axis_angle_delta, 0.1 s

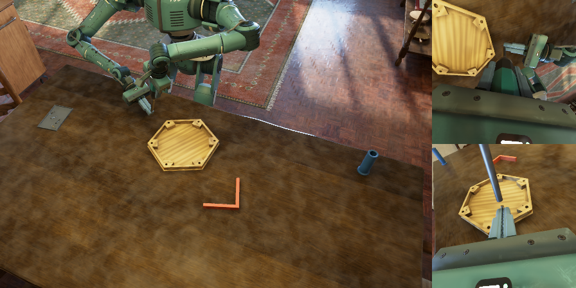R 428 62 116, 38 82 -42, 91 -42 0, 2. L 456 124 274, -15 -31 -94, -47 -81 35, 34. Base. Camera 1259 702 1111, -59 -24 -77, -38 92 0

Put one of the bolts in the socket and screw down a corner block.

right position: 0.0 0.2 0.5; rotation: 0.49 0.87 -0.11 0.1; gripper: 0.0
left position: 0.0 0.0 0.1; gripper: 0.0
base: 0.0 0.0 0.0
